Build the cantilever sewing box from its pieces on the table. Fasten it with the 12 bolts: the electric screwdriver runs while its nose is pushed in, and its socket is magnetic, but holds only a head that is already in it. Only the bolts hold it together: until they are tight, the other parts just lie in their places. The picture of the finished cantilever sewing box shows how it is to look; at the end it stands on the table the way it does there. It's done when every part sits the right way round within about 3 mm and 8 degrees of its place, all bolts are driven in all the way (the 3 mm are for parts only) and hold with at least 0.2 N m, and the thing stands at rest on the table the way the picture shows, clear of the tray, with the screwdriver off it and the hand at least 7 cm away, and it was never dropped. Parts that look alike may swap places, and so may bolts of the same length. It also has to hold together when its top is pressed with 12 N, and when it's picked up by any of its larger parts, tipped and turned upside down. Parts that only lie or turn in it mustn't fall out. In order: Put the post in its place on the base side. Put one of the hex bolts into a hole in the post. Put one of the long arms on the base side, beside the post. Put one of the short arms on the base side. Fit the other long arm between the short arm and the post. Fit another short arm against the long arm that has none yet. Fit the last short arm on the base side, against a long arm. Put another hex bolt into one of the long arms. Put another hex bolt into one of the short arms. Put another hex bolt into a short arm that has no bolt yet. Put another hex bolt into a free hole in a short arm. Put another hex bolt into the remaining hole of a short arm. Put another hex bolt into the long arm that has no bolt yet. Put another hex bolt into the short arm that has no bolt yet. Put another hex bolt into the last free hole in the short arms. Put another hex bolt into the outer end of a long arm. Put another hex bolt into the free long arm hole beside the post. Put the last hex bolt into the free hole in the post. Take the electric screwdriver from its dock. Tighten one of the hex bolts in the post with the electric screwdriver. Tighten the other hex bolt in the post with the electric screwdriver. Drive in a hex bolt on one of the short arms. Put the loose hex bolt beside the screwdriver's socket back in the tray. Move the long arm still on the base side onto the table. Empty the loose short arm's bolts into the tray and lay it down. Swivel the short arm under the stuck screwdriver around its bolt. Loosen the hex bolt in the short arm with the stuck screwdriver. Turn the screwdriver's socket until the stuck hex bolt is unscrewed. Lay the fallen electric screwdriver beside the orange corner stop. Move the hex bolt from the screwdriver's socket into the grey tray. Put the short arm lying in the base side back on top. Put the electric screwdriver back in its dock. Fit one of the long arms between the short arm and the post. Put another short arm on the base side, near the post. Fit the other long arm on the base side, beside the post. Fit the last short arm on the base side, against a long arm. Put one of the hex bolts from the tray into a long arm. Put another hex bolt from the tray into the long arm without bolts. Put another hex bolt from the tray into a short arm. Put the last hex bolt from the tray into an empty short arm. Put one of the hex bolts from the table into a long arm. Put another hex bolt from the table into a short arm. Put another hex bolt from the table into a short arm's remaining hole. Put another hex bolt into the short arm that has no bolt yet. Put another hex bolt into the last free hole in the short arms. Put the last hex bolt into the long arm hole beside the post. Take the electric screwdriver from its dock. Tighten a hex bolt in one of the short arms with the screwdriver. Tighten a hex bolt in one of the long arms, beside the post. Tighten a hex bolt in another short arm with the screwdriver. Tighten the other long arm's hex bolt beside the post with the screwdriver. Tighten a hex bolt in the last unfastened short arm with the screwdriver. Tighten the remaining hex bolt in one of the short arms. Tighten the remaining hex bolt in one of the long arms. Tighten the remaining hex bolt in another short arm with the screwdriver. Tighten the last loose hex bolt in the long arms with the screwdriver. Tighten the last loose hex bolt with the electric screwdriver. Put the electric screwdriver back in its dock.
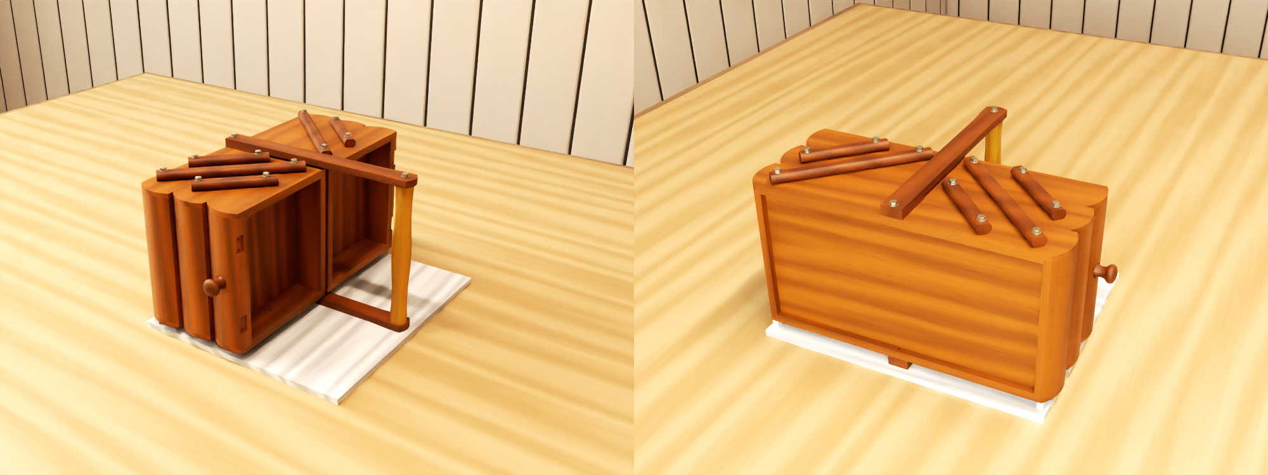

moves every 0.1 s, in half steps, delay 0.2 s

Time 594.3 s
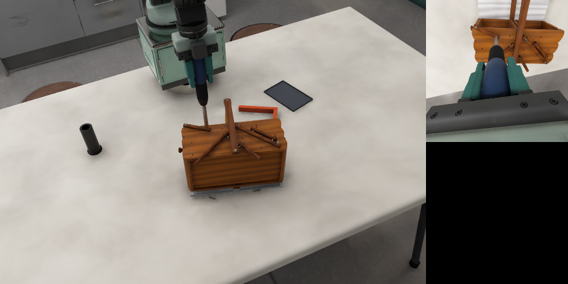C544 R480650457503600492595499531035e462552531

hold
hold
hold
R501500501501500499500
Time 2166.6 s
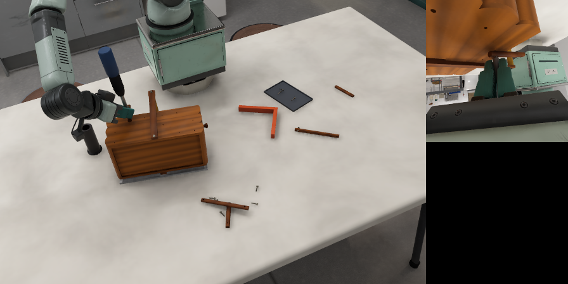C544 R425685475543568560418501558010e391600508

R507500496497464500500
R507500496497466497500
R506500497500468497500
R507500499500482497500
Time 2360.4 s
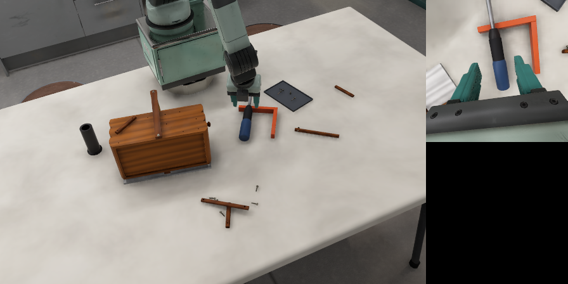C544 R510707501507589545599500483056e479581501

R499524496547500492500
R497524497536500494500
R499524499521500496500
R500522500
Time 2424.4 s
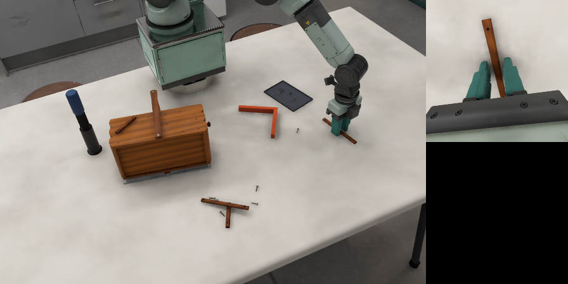C544 R582730490500600500584500554019e530621526

R500504500500500500497
hold
R500504500500500500496
hold
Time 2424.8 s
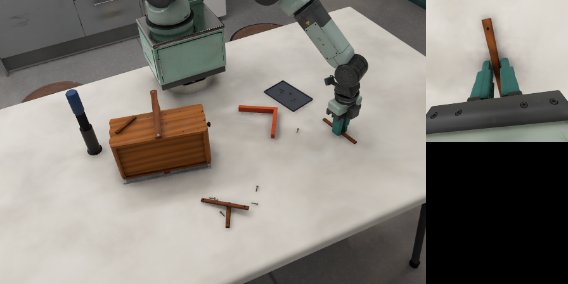C544 R582730490500600500584500554017e530621526

R500504500500500500487
hold
hold
hold
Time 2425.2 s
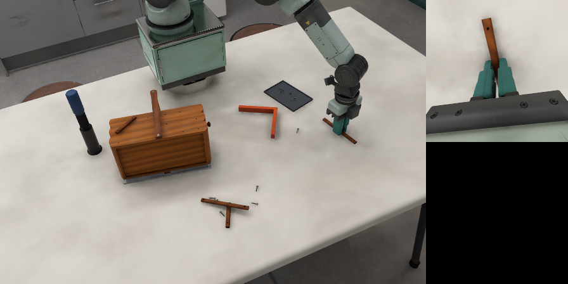C544 R583730490500600500584500554011e530621526

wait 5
Re493500490
hold
R499496499
R497480500
R487462498500504500500
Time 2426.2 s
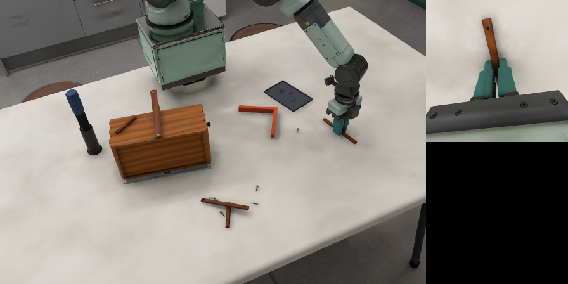C544 R582730490500600500584500554011e529620525

R456452494500510500500
R427450489500516500500
R411454487500520500500
R407458486501520501500
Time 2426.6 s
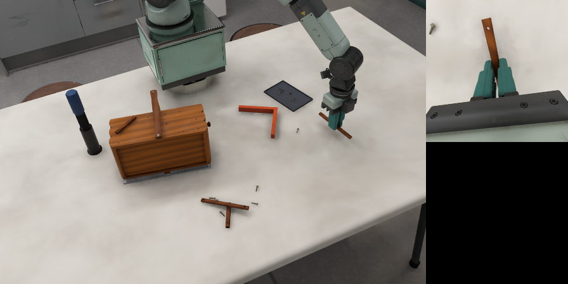C544 R573720488501600500588500548011e525607524

R403456484501520501500
R404456485501520501500
R404458485501522501500
R403458484500522500500
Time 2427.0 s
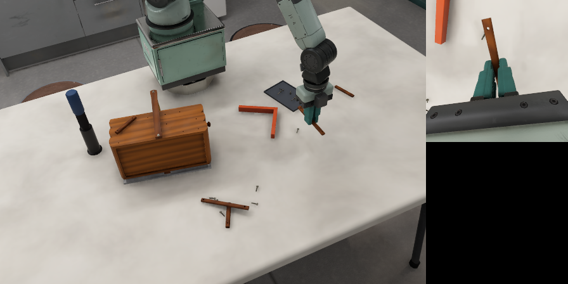C544 R553711485500600500594500534011e514590522

R403456484500522500500
R404458485501520501500
R403456487501520501500
R406456487500522500500
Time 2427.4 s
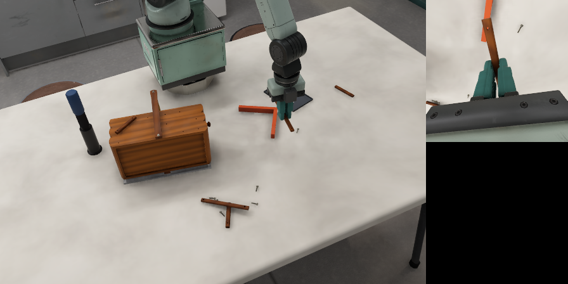C544 R531701481500600500598500518011e502577520

R407458486500522500500
R403456481500522503500
R407456477500520503500
R410458472500520500500
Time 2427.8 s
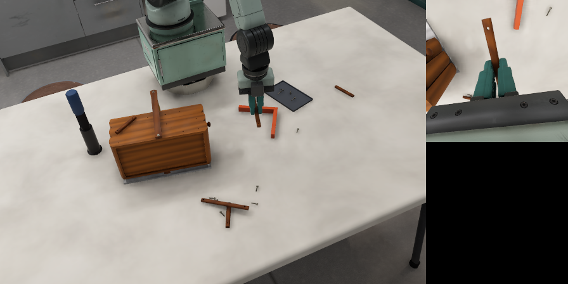C544 R510692478500600500600500501011e489567521

R408458466500522500500
R406462464500522500500
R405470466501522501500
R399478468501522501500
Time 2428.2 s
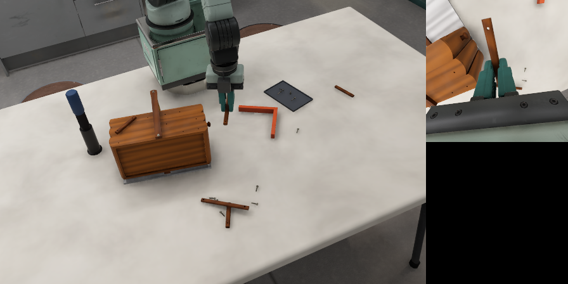C544 R490683470500600499599500485011e478562522

R396486474500522500500
R395492478500520500500
R393498485500522500500
R396502491499522501500
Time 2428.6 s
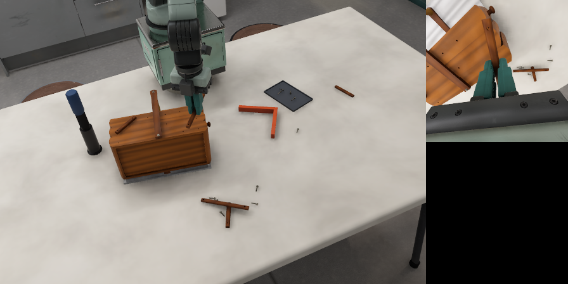C544 R468679464500600500595500469011e468560519

R395504496499522501500
R394506501501522501500
R402514504501520501500
R413522507500520500500
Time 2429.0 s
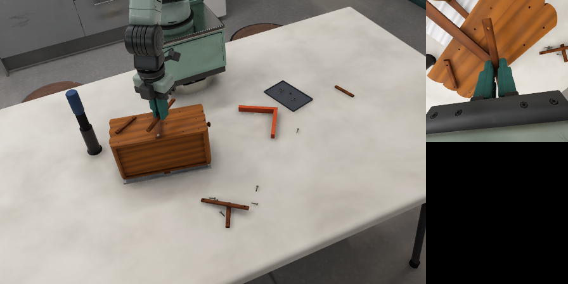C544 R445680463500600500589500454011e458561516

R429530509500516500500
R452532507499510501500
R476530503499506501500
R493522501
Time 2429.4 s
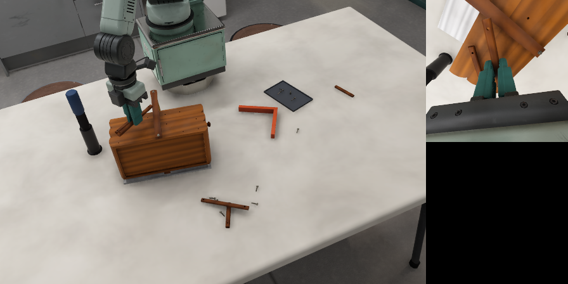C544 R429686464500600500583500444011e450564511

R500510500
hold
hold
hold
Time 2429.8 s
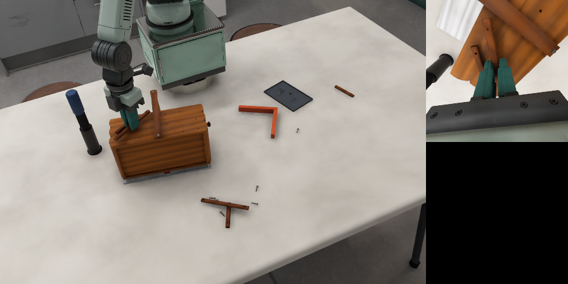C544 R428689464500600500582500443011e450566510

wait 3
R500504500
R500508497
R500510497
R500510497
R500510500
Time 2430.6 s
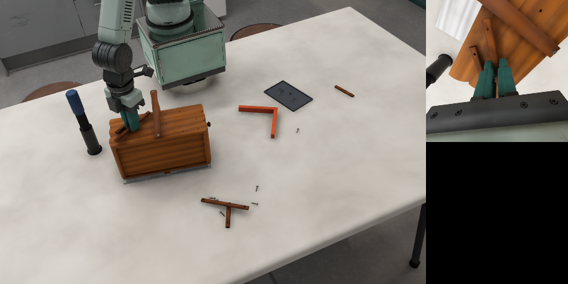C544 R428690464499600500582500443011e449566509

R500510500
R500508500
R500500500
hold
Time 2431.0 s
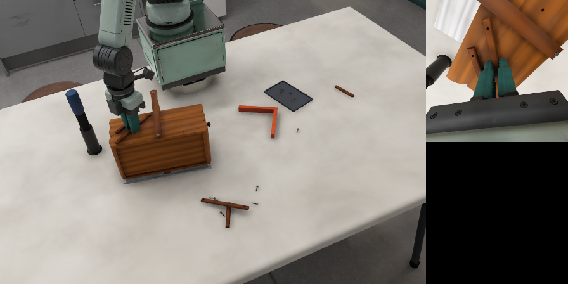C544 R428692464500600500582500443011e449567508

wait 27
R500500500500500500514
R500500500500500500505
hold
hold
hold
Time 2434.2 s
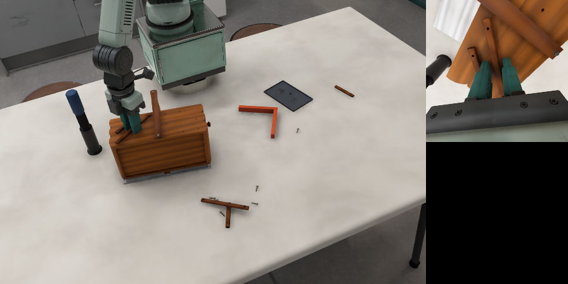C544 R428692464500600500582500443020e449567508

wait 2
R500488500
R501470501
R523456498500494500500
R553452495500488500500
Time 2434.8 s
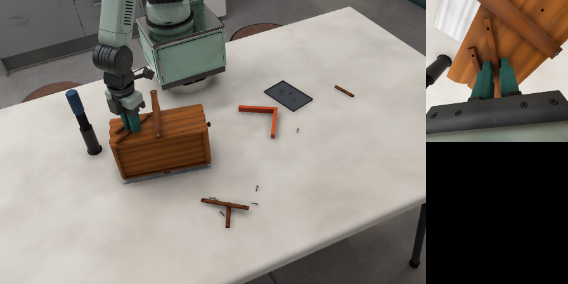C544 R428690464500600500582500443016e450565510

R578462493500484500500
R594474492500480500530
R599488495500480500500
R606494499500480500500
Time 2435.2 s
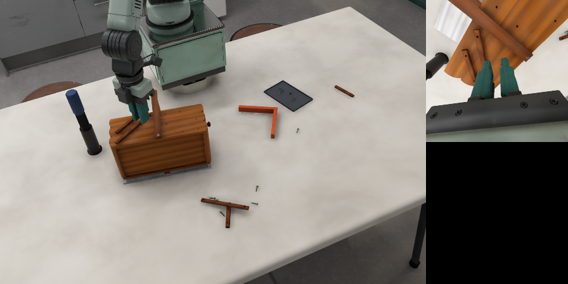C544 R441681463500600499587500451016e458561516

R606498505500480500500
R604500509500480500500
R603502516501482499500
R604502523501484499500
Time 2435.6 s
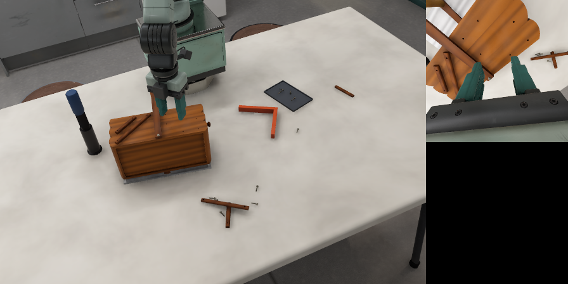C544 R464679464499600499594500465046e468560519

R601506529500484500500
R597510533500482500500
R596516539500482500500
R593520541499484499500
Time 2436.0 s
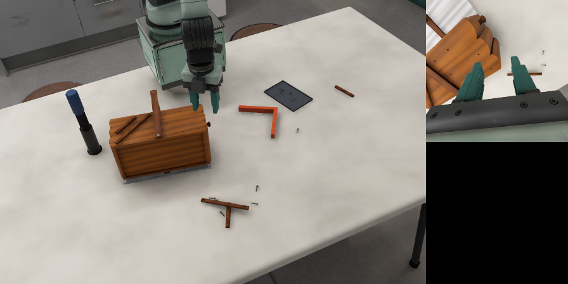C544 R486680469499600500597501477046e477561523

R592522546500484497500
R588524547501484499500
R583524551500484500500
R580524556500482500500
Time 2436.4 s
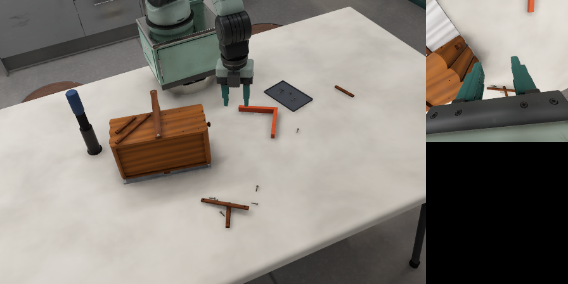C544 R507685479500600500600500490046e487563526

R579526563500482500500
R574526568500482500500
R571526570500482500500
R566526570500482500500
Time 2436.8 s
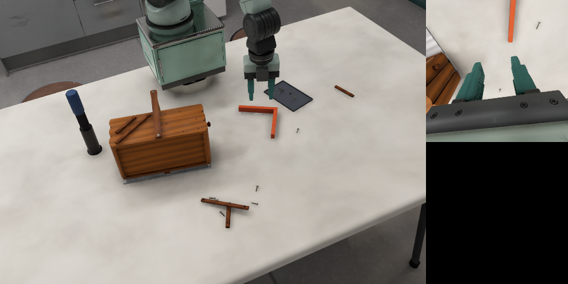C544 R524691492500600499600500503046e497566531

R565528573500480497500
R564530574500478497500
R570532572500478500500
R576532563500480500500
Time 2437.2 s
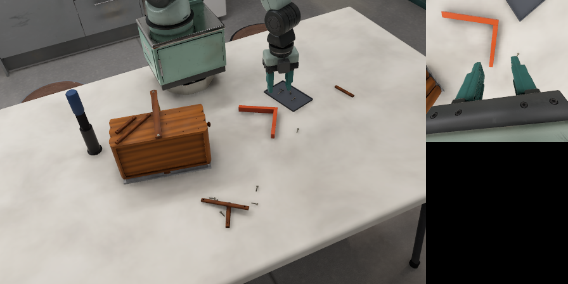C544 R538697508500600499598500518046e506570538

R579530552500480500500
R585530544500480500500
R589530543501480499500
R592530543501480499500
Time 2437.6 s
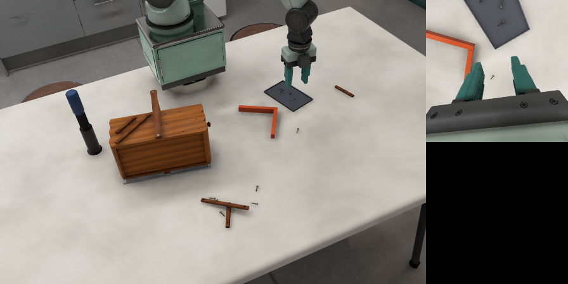C544 R555704522500600499594500534046e518578545

R592530540500480500500
R591532538500480500500
R589530540500482500500
R584526537499482499500
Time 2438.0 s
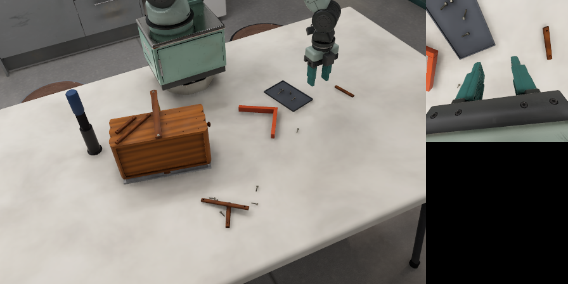C544 R575710531499600500588501548046e528591550

R575524534500484497500
R561522528501488499500
R540520517500492500500
R520522506499496499500
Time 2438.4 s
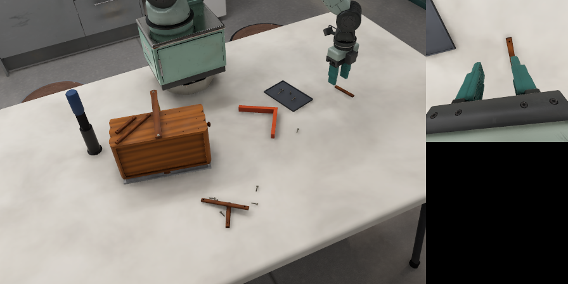C544 R593716539500600500581500558046e535604554

R506516500
hold
hold
R500500500
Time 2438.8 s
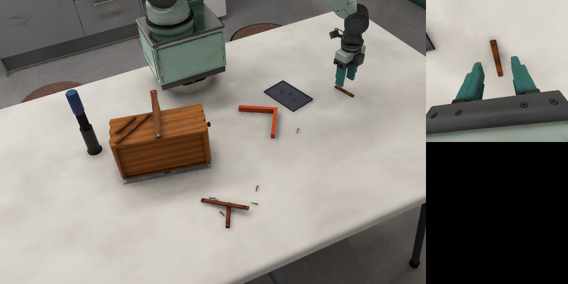C544 R597720541500600500580500560046e537608554

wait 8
R500500500500498500479
R501512499
R503526494
R502536493
R503538494
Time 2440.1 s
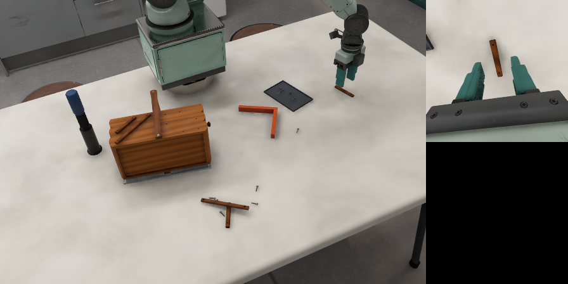C544 R597722540500600500579500561032e537610554

R500532497
R500520500
R500512500
R500508500500500500494
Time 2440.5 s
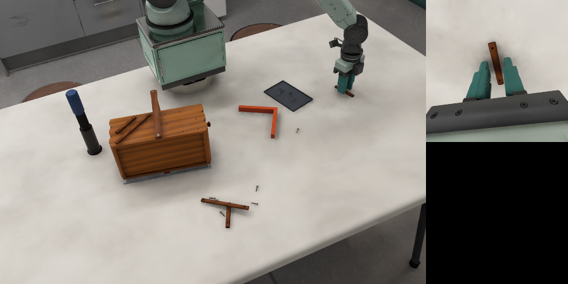C544 R597729539500600500579500561025e538615553

hold
hold
hold
R500502500500500500497
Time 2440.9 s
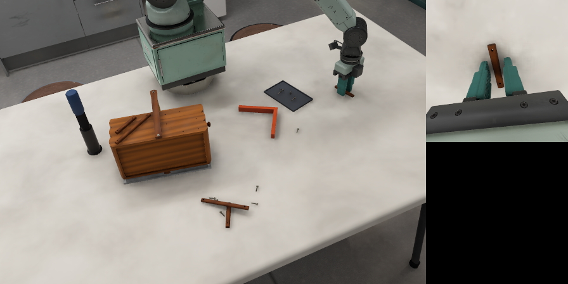C544 R597730539500600500579500561019e539616553

hold
R500502500500500500496
hold
R500502500500500500487
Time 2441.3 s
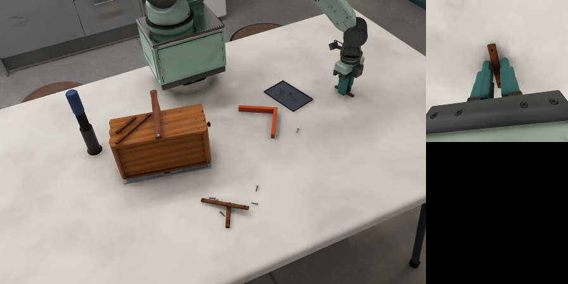C544 R597730539500600500579500561013e539616553

hold
hold
hold
hold
hold
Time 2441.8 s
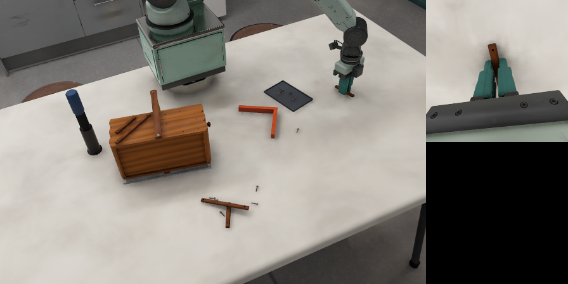C544 R597730539500600500579500561011e539616553

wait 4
R499500499
R499484499
R493468496500504500500
R469458485500518500500
R443458468500534500500
R426460459500542500500
